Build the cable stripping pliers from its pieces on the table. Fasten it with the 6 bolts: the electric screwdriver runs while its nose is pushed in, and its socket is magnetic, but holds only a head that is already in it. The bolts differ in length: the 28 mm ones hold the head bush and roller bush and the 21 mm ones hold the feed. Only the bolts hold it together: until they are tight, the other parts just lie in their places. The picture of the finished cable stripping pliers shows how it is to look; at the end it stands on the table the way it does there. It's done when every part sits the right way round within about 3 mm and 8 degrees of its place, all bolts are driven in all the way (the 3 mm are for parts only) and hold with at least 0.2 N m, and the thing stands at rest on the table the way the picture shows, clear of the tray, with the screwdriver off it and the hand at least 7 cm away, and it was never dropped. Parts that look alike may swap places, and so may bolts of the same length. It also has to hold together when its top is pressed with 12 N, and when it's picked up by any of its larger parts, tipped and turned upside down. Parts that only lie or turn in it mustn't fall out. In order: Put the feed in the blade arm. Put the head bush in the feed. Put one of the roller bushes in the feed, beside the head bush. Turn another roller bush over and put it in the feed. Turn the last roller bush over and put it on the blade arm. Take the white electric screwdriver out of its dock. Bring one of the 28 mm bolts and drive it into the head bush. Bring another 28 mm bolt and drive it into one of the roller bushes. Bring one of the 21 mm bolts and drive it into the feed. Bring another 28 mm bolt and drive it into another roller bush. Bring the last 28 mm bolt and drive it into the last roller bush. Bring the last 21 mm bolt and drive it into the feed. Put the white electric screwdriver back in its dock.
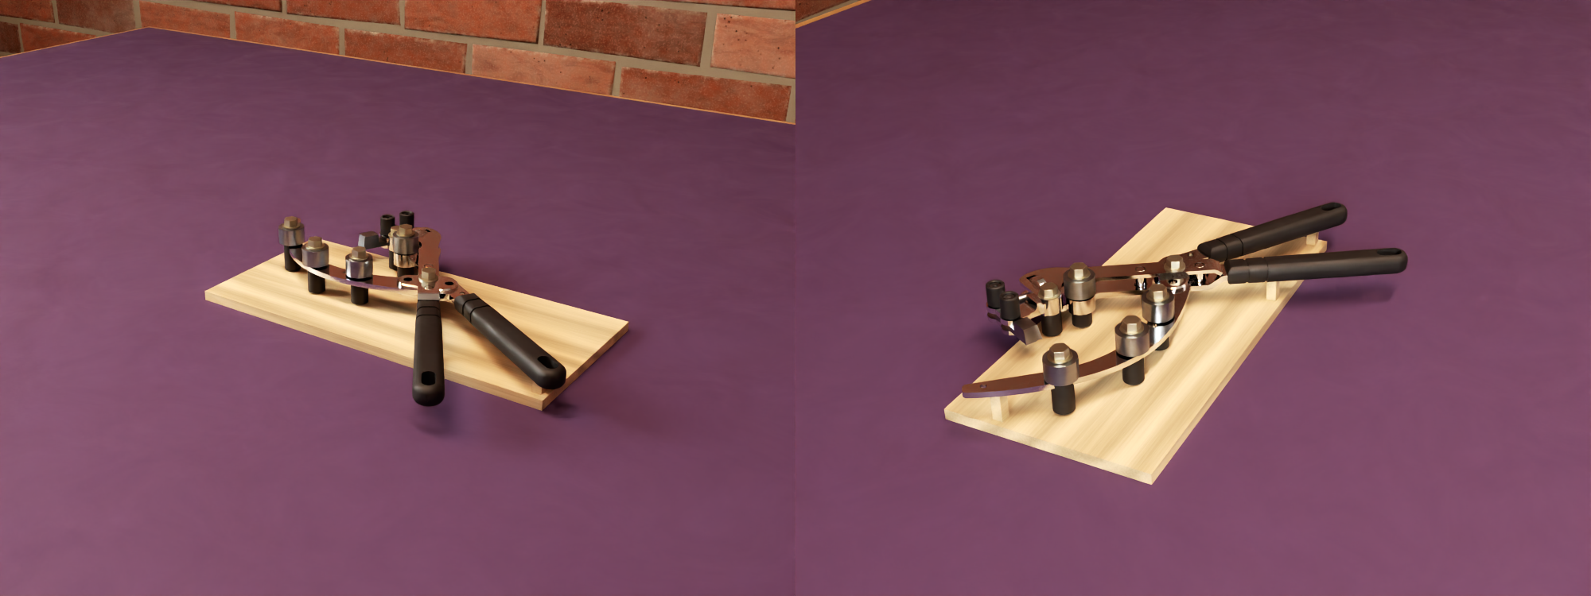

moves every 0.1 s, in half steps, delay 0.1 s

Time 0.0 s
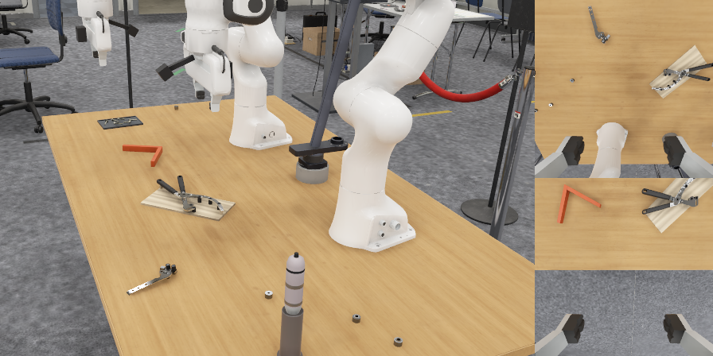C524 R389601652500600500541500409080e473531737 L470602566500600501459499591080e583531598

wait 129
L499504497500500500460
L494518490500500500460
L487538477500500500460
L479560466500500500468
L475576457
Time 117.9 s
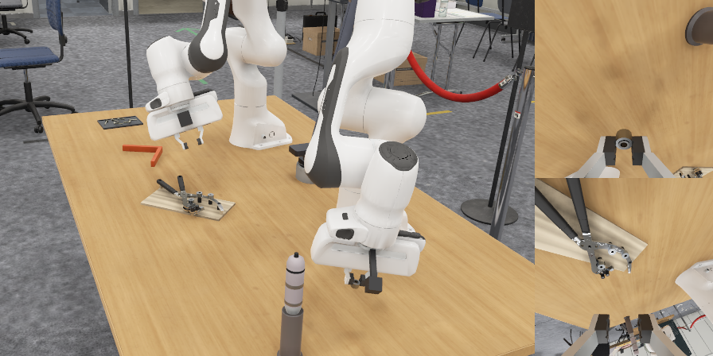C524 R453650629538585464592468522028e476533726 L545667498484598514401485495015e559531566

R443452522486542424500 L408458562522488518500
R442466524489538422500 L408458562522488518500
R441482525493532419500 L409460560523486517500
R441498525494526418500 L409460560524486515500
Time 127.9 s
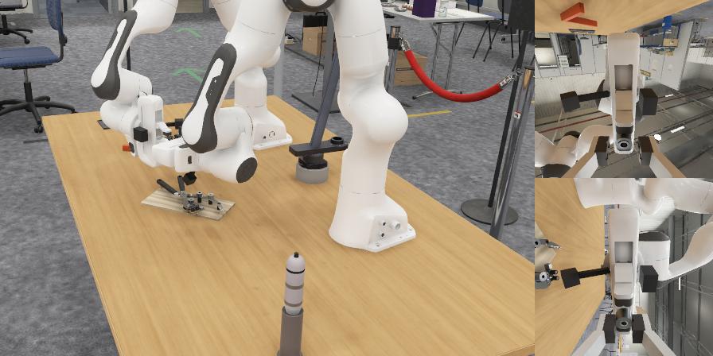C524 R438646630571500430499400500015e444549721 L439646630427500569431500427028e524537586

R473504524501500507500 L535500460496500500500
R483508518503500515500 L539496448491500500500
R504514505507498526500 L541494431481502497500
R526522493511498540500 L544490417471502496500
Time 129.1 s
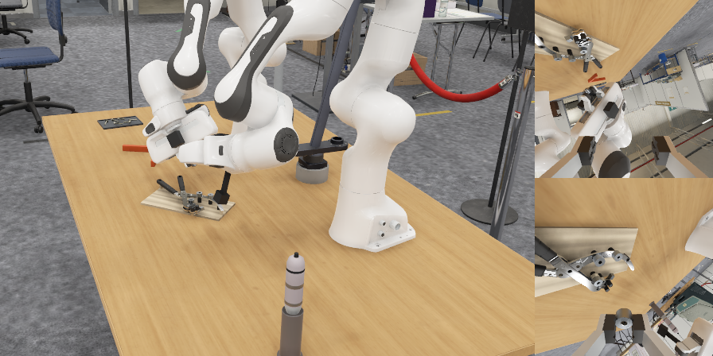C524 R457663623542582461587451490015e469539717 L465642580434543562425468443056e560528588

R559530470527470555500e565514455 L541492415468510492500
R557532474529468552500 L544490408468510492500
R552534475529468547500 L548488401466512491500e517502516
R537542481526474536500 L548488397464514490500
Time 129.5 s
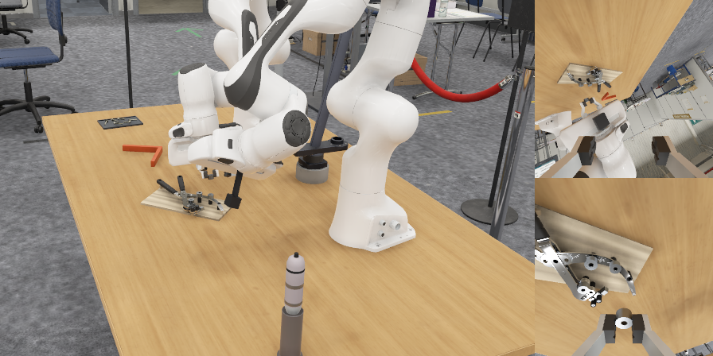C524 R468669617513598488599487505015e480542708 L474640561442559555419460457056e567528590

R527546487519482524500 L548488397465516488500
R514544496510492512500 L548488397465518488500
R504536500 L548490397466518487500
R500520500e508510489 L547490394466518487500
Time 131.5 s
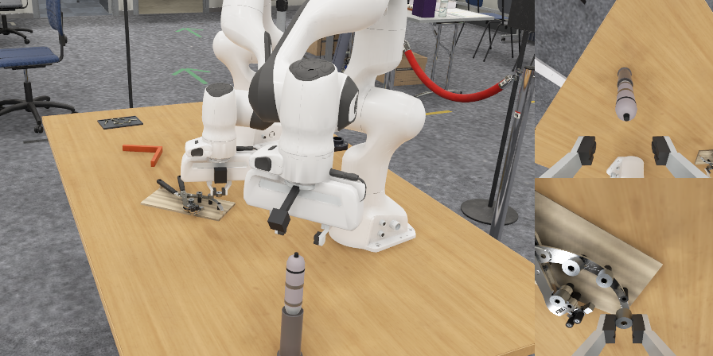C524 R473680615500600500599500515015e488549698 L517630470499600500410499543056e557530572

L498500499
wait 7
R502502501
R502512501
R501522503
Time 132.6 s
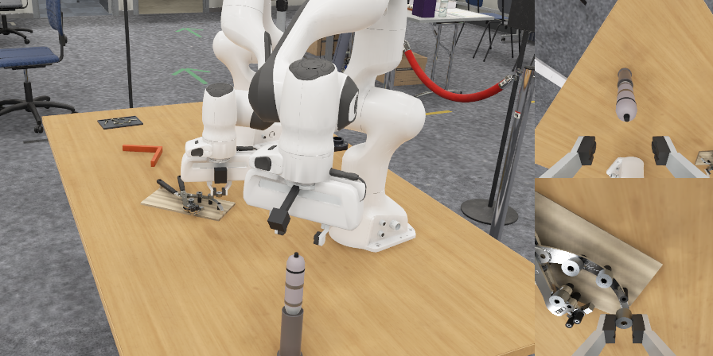C524 R473680615500600500599500515015e488549698 L517630470499600500410499543056e557530572

R499524502
R500516500
R500510500
R500504500
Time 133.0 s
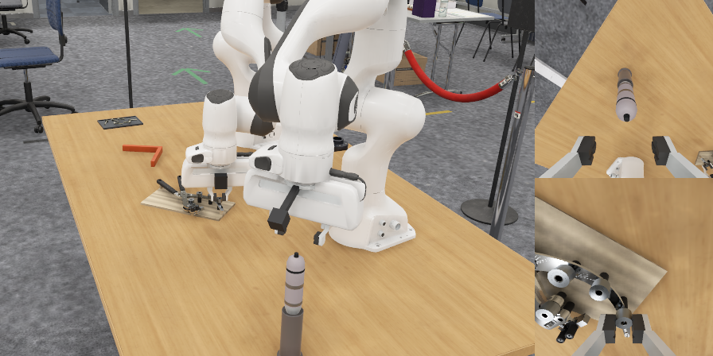C524 R473684615500600500599500515015e488552695 L517630470499600500410499543056e557530572

hold
R500500500500500500514
R500500500500500500510
hold
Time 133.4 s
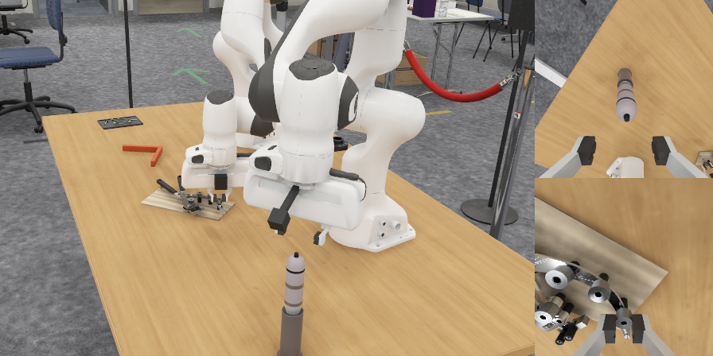C524 R473685615500600500599500515019e488552695 L517630470499600500410499543056e557530572

hold
hold
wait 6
Re462498503
hold
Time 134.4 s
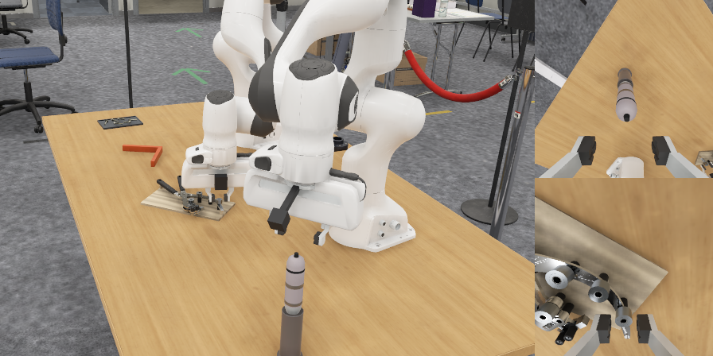C524 R473685615500600500599500515025e488552695 L517630470499600500410499543056e557530572

hold
hold
hold
hold
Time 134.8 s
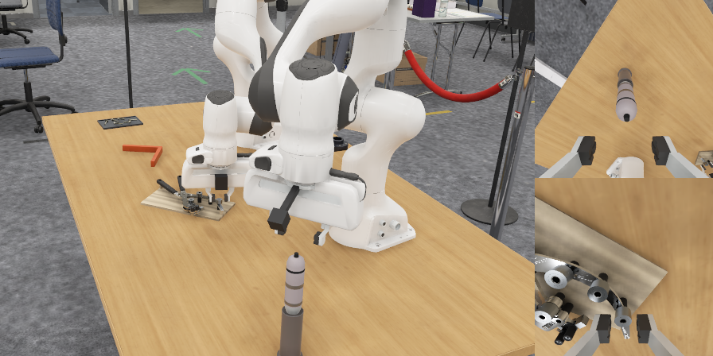C524 R473685615500600500599500515025e483552696 L517630470499600500410499543056e557530572

hold
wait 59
L500502500500500500494
L499516502
L496532503
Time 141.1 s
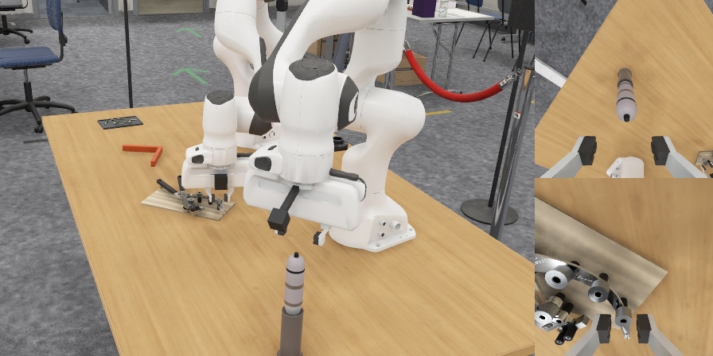C524 R473685615500600500599500515025e483552696 L517630470499600500410499543050e557530572

L496538503
L496534503
L497530501
L499528502
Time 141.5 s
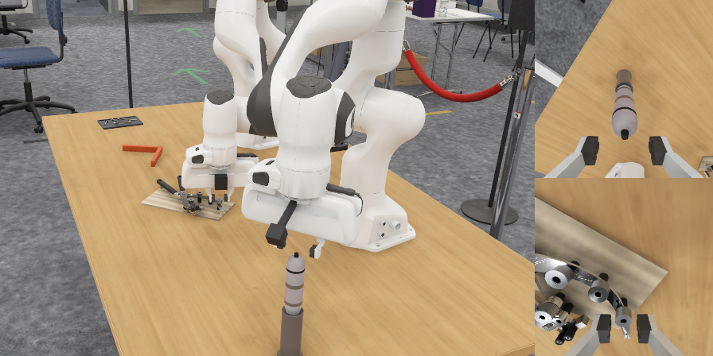C524 R473685615500600500599500515025e483552696 L516637471499600500410499543050e555530569

L500528500
L500526500
L500526500
L500526500
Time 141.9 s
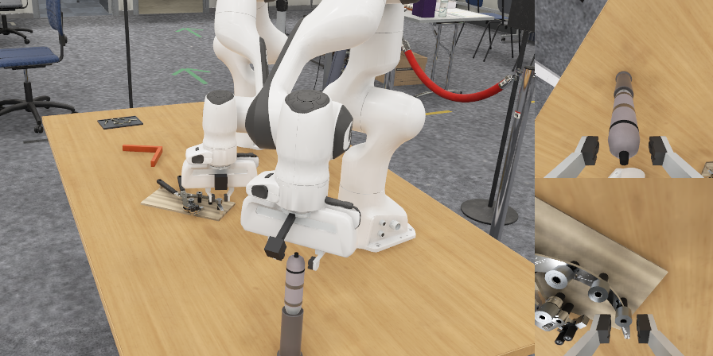C524 R473685615500600500599500515025e483552696 L516643471499600500410499543050e553531566

L500526500
L500524500
L500514500
L500504500500500500460
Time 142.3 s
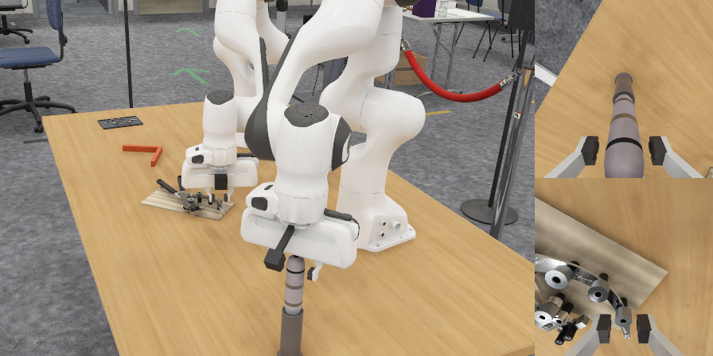C524 R473685615500600500599500515025e483552696 L516648471499600500410499543050e551533564

L500498500500500500460
L500500500500500500460
L500500500500500500464
hold
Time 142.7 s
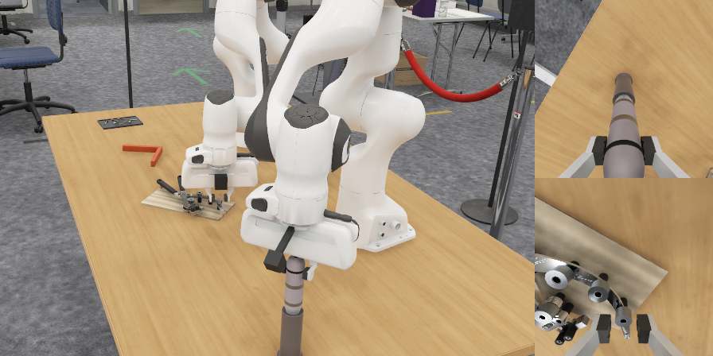C524 R473685615500600500599500515025e483552696 L516648471500600500410499543032e551533563

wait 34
R500498500 L500498500
R499482502 L500482500
R498464504500500500495 L500462500
R487456511 L498438499
R473462524 L500428500
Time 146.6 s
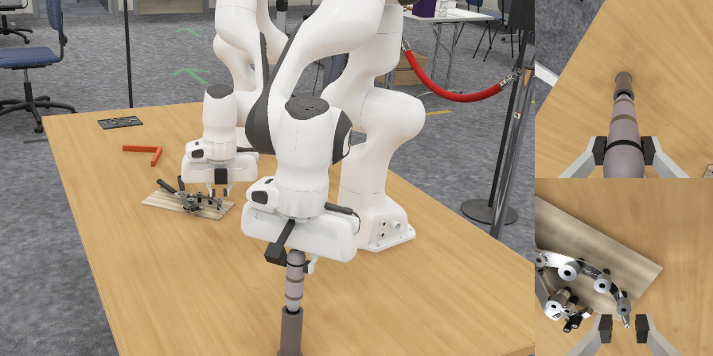C524 R473680616500600500599500515020e483549698 L516643471499600500410499543032e552532565

R450474544502502501500 L500424500
R433486557503504499500 L501426498
R420496570501504498500 L498428499
R415496575500504500500 L499428502
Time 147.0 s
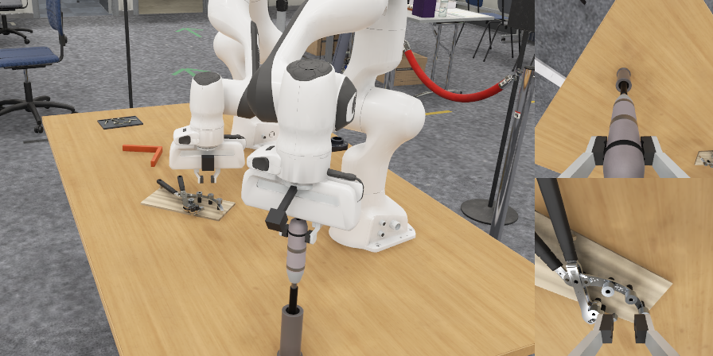C524 R462675626500600500599500514020e481544705 L516628471499600500410499543032e556530572

R415496579500506500500 L495430509500504500500
R417496583 L490434519500508500500
R420496587500504500500 L480446542500516500500
R424496588502504501500 L471460564500526500500
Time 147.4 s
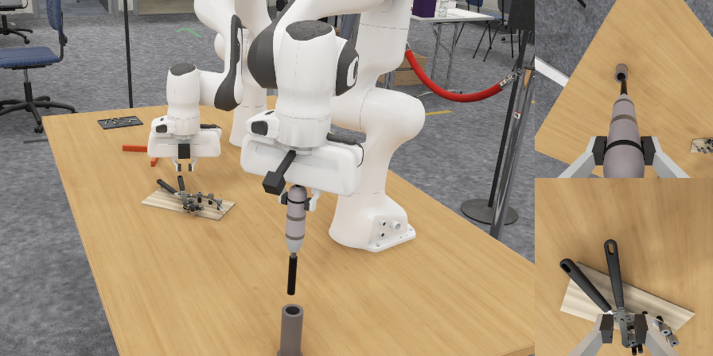C524 R445674643500600500599500511020e476539713 L515614474499600500412499547032e560528578

R425496587502506501500 L459480585500534500500
R425496587 L453492597500538500500
R424496588500506500500 L454500604500540500500
R423498593 L454498604500540500500
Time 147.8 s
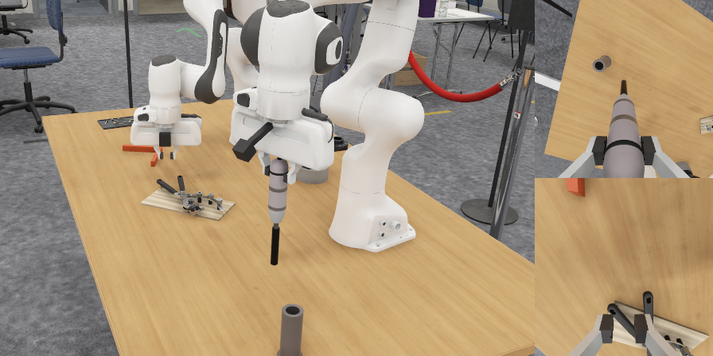C524 R429673662500600500600500508020e472536722 L507611492499600500426500567032e567528589

R427498595503506499500 L451498605501540498500
R431496595502506501500 L451498605503540499500
R433494596500506500500 L452498603502540501500
R434496599500504500500 L452498603502540501500
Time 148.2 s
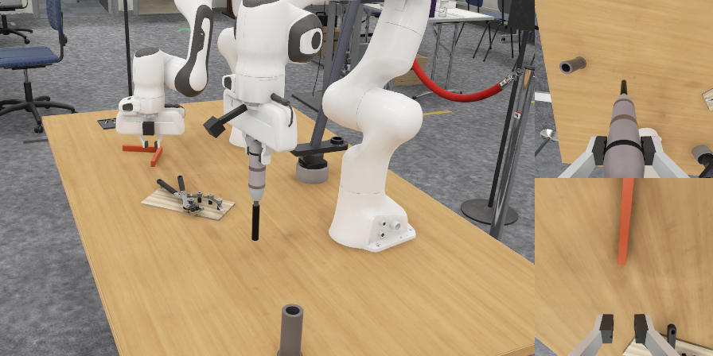C524 R415673682500600500600500504020e469534729 L497611514500600500449500586032e574529599

R437496598502504501500 L451498605502542501500
R438494596502506501500 L450498607502542501500
R438494596500506500500 L451496605500540500500
R439496599500506500500 L451496605500540500500
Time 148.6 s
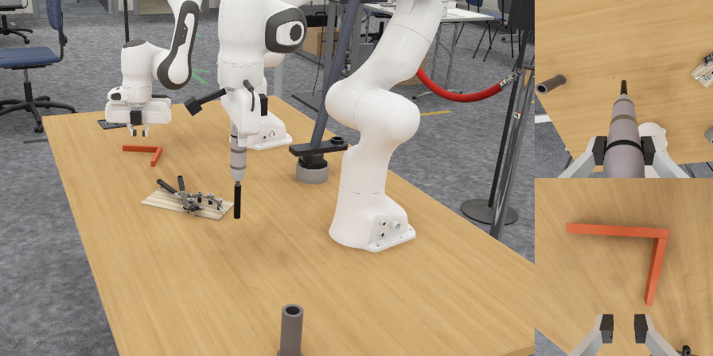C524 R402671703500600500600500501020e466533736 L487611536500600500477500597032e582531604

R441496602 L449496604502540501500
R445496604502506501500 L450498607502540501500
R446496605502506501500 L450500607502540501500
R448496606502506501500e481504510 L451498605502542501500
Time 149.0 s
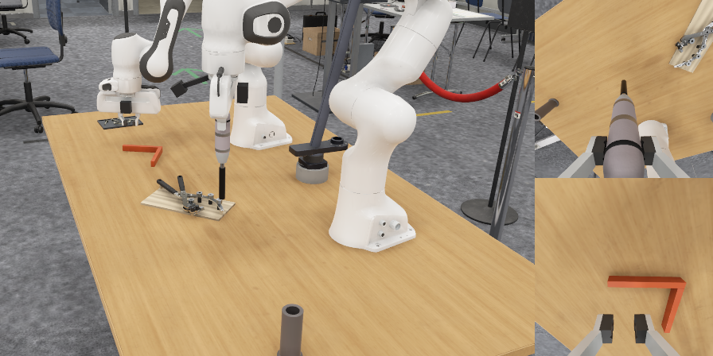C524 R390671724500600500600500498020e463533741 L478611559500600500506500600032e586532604

R450496607 L449498604502542501500
R450494603500504500500 L448498606502540501500
R451496605500506500500 L448498606500540500500
R454496607502506501500 L449498604500540500500
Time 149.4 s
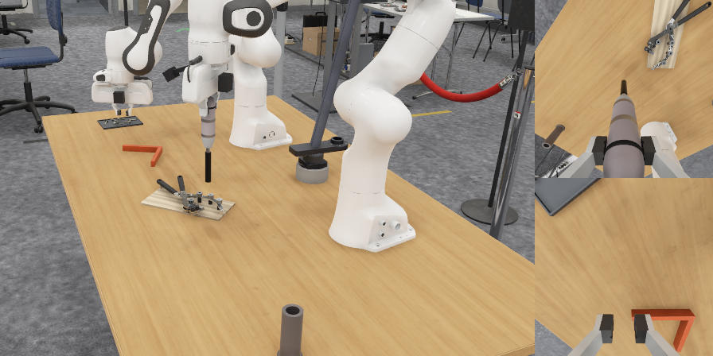C524 R380669747500600500600500495020e459534744 L468611581500600500535500594032e584531600

R459496607502506501500 L450496603502542501500
R462496606 L450496603503540499500
R463496603502504501500 L447496603502540501500
R467498596502504501500 L448498606502540501500
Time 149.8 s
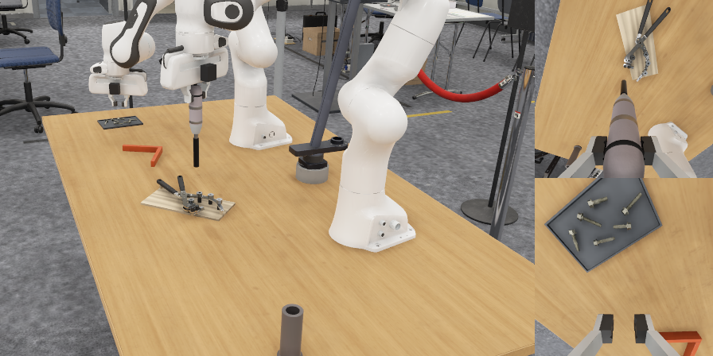C524 R372669769500600500600500492020e453536748 L458611603501600500561500579032e576529598

R474506575500504500500 L453500597502538501500
R483516554 L460500583502532501500
R490526527 L469500558502522501500
R496532512502502501500 L478500541502514501500
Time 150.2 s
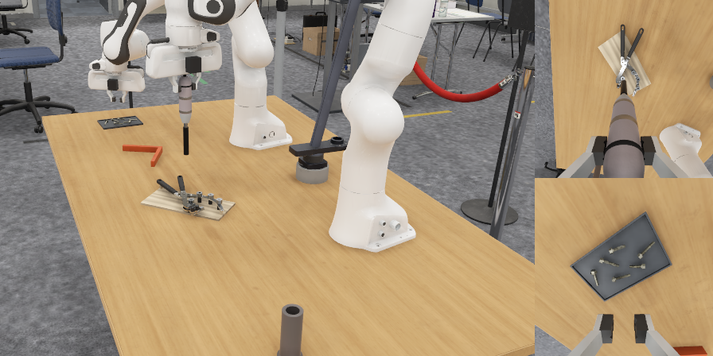C524 R368671784500600500599500490020e446540751 L450611622500600500579500561032e564528596

R500524500 L487502520502508501500
L494502508
L498502499500500500500
R500500500
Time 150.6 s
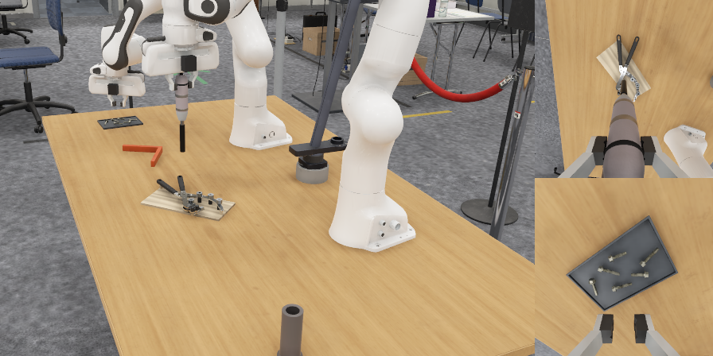C524 R368675784500600500599500489020e442542751 L448611626500600501583500556032e560528596

hold
L500498500
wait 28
R500500500500500500493
R492504498502498501500
R480510496504496500500
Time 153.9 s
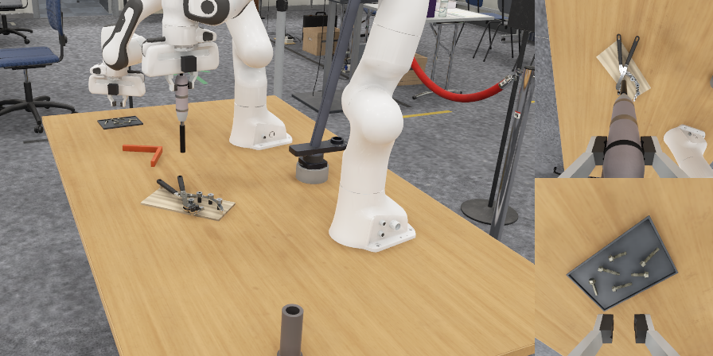C524 R368675784500600500599500489019e442542751 L448612625500600500582500557032e560528596

R464518490509492500500
R450524487512490499500
R450532487512490499500
R462540491509492500500e459542471
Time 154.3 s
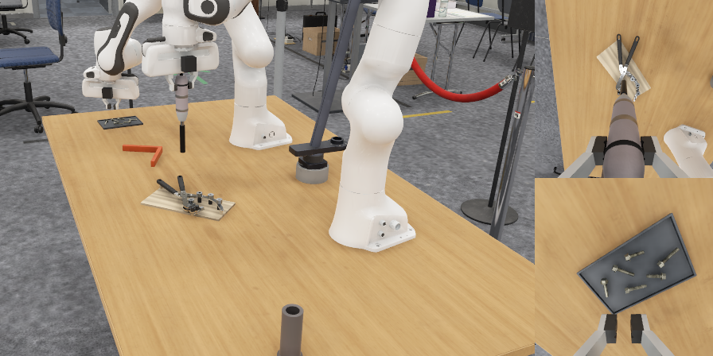C524 R361678783500600506600500494013e437547748 L448612626500600500582500557032e560528596

R480540496506496501500
R491534495
R498522499
hold
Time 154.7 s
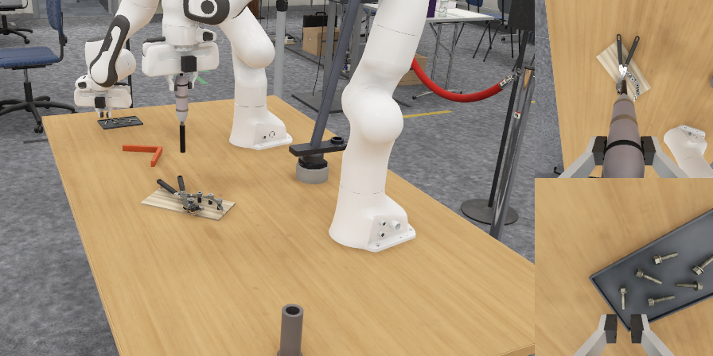C524 R355685782500599511600500498013e430554744 L448612626500600500582500557032e560528596

hold
hold
hold
hold
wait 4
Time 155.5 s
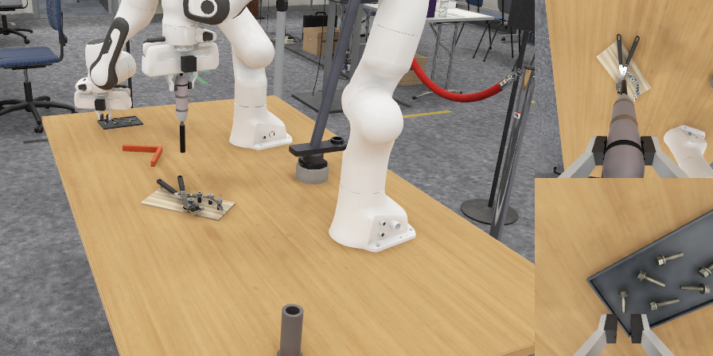C524 R355687781500599511600500498013e429555744 L448612625500600500582500557032e560528596

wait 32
R499502502
R500504504500498500500
R500508509
R500508509500498500500
R499508506
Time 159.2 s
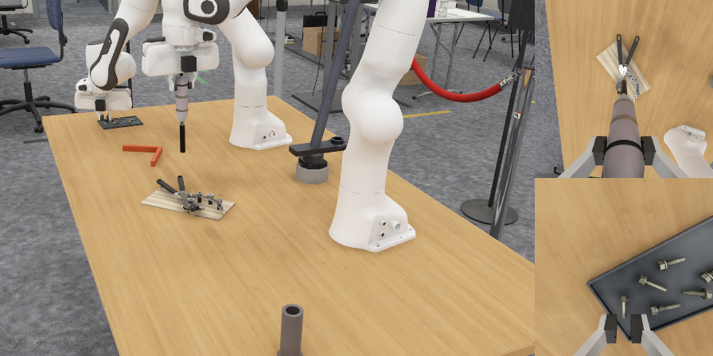C524 R355688782500599511600500499013e429555745 L448612625500600500582500557032e560528596

R498506504
R499506502
R499506502
R500504500
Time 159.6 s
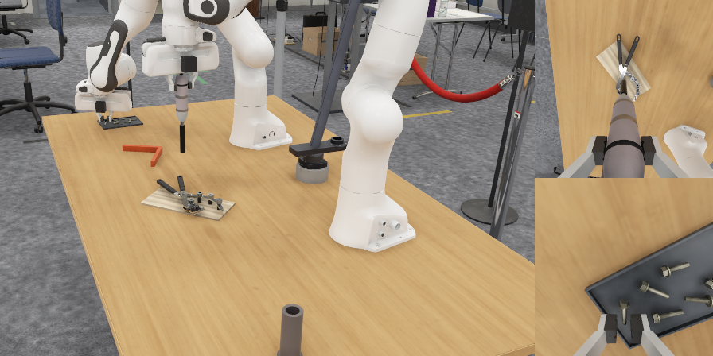C524 R355689783500599511600500499013e428556745 L448612625500600500582500557032e560528596

R500504500
R501504498
R500506500
R502504501
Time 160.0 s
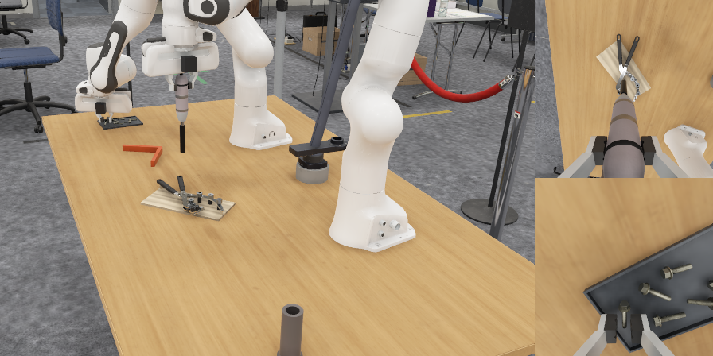C524 R355690783500599511600500499013e427557746 L448612625500600500582500557032e560528596

R504504502
R505502503
R507502504
R506502506
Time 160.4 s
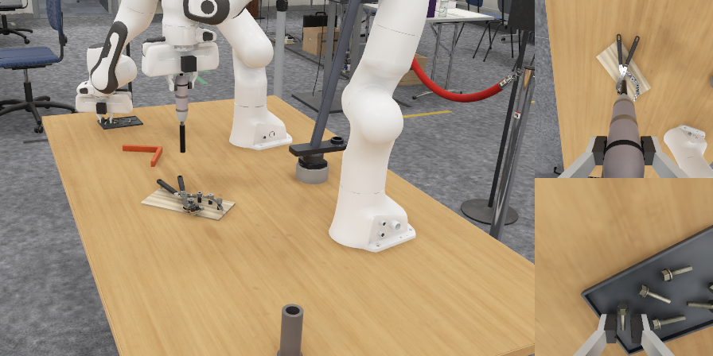C524 R356691784500599511600500499013e427557746 L448612625500600500582500557032e560528596

hold
hold
R500502500
hold
R500504500
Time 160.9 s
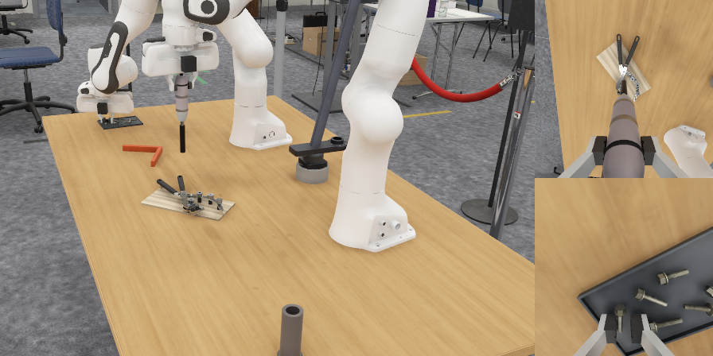C524 R356691784500599511600500499013e427557746 L448612625500600500582500557032e560528596

hold
R500504500
hold
hold
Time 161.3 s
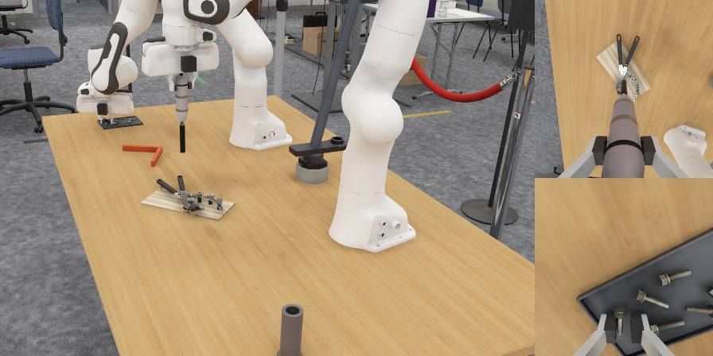C524 R356692784500599511600500499013e427557746 L448612625500600500582500557032e560528596

hold
R500500500500500500487
hold
hold
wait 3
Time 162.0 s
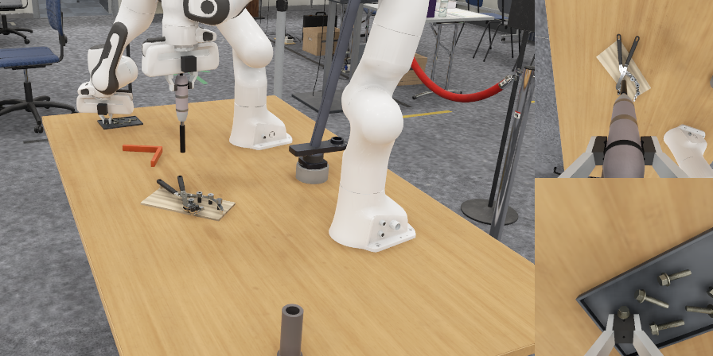C524 R356692784500599511600500499001e427557746 L448612625500600500582500557032e560528596

hold
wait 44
R500498500 L501498498
R501482498 L508498486
R502462496 L518496471
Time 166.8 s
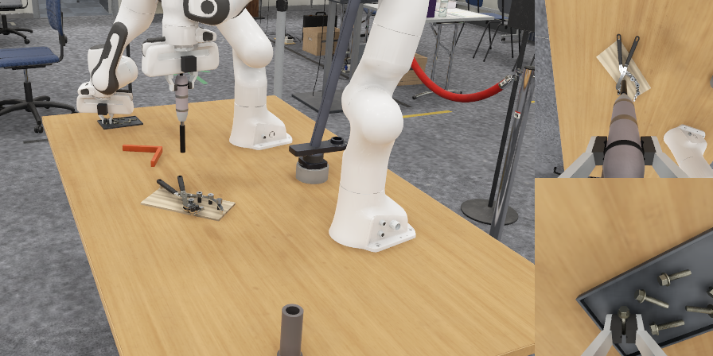C524 R356692784500599511600500499004e427557746 L448612625500600500582500557032e560528596

R506450485499504497500 L525496457
R517454468498512492500 L525496452
R532468444493520487500 L522498459
R545482424491528482500 L515498472
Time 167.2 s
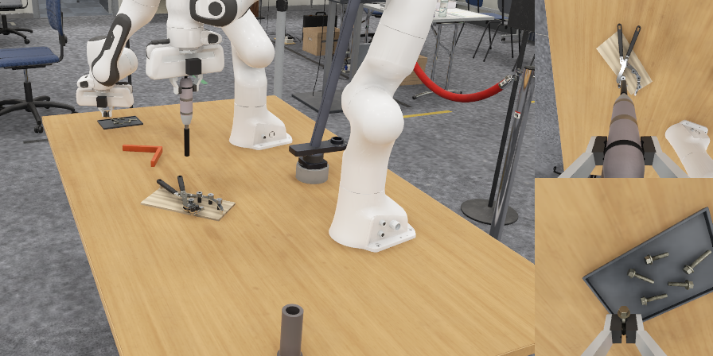C524 R358683781502600510600498495004e432551745 L452611618500600501582500557032e566528596

R553492408492532477500 L510500485
R555492400493534476500 L504502493
R559490398493536474500
R560488396494536472500e525486475
